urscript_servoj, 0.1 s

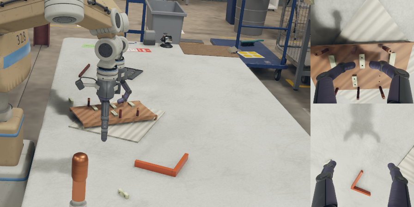R joints 122 37 -127 114 -65 14 72, 370 -291 132, 0 0 -100, 0 100 0, 126, tips 0 -74 146, 0 74 147. L joints 96 4 -113 79 -68 8 8, 416 108 41, 0 0 -100, 93 37 0, 29, tips 0 23 130, 0 -23 131. Torso joints 453. Base. Camera 319 -1655 739, 13 92 -36, 99 -11 9
servoj([2.1248, 0.6544, -2.2118, 1.9870, -1.1313, 0.2488, 1.2560]) # right
rq_move(0) # right
set_thumb([0.000, -0.074, 0.146]) # right
set_index([0.000, 0.074, 0.147]) # right
servoj([1.6805, 0.0708, -1.9736, 1.3875, -1.1942, 0.1427, 0.1362]) # left
rq_move(196) # left
set_thumb([0.000, 0.023, 0.130]) # left
set_index([0.000, -0.023, 0.131]) # left
set_torso([0.453])
set_base([0.000, 0.000, 0.0000])

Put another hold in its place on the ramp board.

servoj([2.1210, 0.6532, -2.2129, 1.9871, -1.1298, 0.2441, 1.2583]) # right
servoj([1.7107, 0.0750, -1.9598, 1.4061, -1.2134, 0.1648, 0.1469]) # left
rq_move(195) # left
set_index([0.000, -0.023, 0.130]) # left
set_torso([0.454])
set_base([0.000, 0.000, 0.0001])
